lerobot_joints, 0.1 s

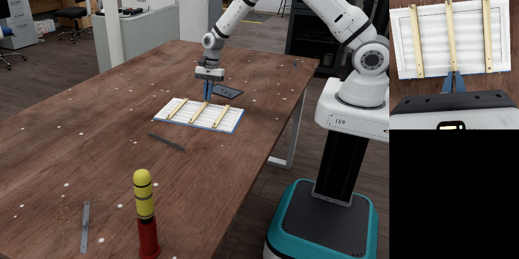R joints 88 46 98 24 41 -114, 140 -555 36, 27 3 -96, 12 -99 0, 6. Torso joints 463. Base. Camera 1252 -32 603, -76 -40 -51, -46 89 0
{"j1.pos": 87.9, "j2.pos": 45.6, "j3.pos": 97.8, "j4.pos": 24.4, "j5.pos": 40.8, "j6.pos": -114.1, "grip.pos": 6, "t1.pos": 462.6, "forward.pos": 0.0, "left.pos": 0.0, "turn_left.pos": 0.0}

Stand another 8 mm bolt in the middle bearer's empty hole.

{"j1.pos": 88.0, "j2.pos": 45.9, "j3.pos": 97.9, "j4.pos": 24.6, "j5.pos": 40.6, "j6.pos": -114.4, "grip.pos": 4, "t1.pos": 462.6, "forward.pos": 0.0, "left.pos": 0.0, "turn_left.pos": 0.0}
